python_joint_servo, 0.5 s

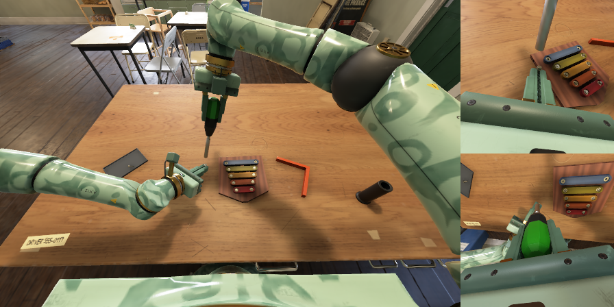R joints 105 0 -88 55 152 -115 84, 521 49 249, -30 21 -93, 13 -96 -26, 34. L joints 87 45 -125 130 -2 -64 -61, 450 89 78, 71 -50 -50, -57 -82 0, 3. Torso joints 276. Base. Camera 166 -1 543, 60 -1 -80, -1 -100 0
right.servo_j([1.829, 0.007, -1.544, 0.965, 2.657, -1.999, 1.475])
right.gripper.move(0.034)
left.servo_j([1.515, 0.783, -2.187, 2.261, -0.035, -1.112, -1.067])
left.gripper.move(0.003)
torso.move(0.276)
base.move(0.000, 0.000, 0.000)

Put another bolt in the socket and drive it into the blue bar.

right.servo_j([1.795, 0.040, -1.550, 1.066, 2.598, -1.929, 1.491])
right.gripper.move(0.000)
left.servo_j([1.515, 0.783, -2.187, 2.262, -0.034, -1.113, -1.067])
left.gripper.move(0.000)
